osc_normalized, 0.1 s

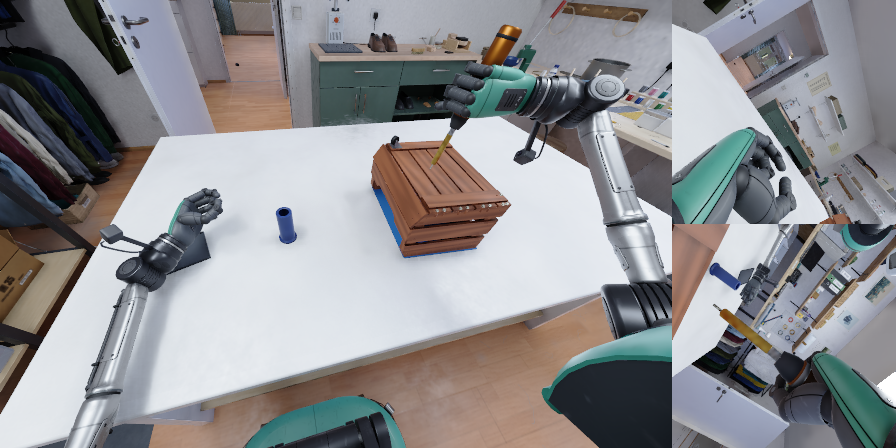R 587 -343 1104, 93 37 -4, -37 93 2, 0, tips 34 64 102, 20 39 66, 5 38 66, -10 34 62, -22 32 59. L 622 132 878, 26 -95 20, -97 -26 1, 1, tips 18 -35 107, 18 -59 108, 7 -43 75, -10 -40 66, -21 -39 59. Base. Head -14 37. Camera 162 -21 1244, 65 -19 -74, -23 -97 4

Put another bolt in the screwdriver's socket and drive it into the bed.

[-0.066, -0.112, -0.021, -0.041, 0.003, -0.021, 1.00, 0.000, 0.000, 0.000, 0.000, 0.000, 0.000, 0.000, 0.000, 0.000, 0.000, 0.000, 0.000, 0.000, 0.000, 0.000, 0.000, 0.000, 0.000, 0.000, 0.000, 0.000, 0.99, 0.000, 0.000, 0.000, 0.000, 0.000, 0.000, 0.000, 0.000, 0.000, 0.000, 0.000, 0.000, 0.000, 0.000, 0.000, 0.000, 0.000, 0.000, 0.000, 0.000]
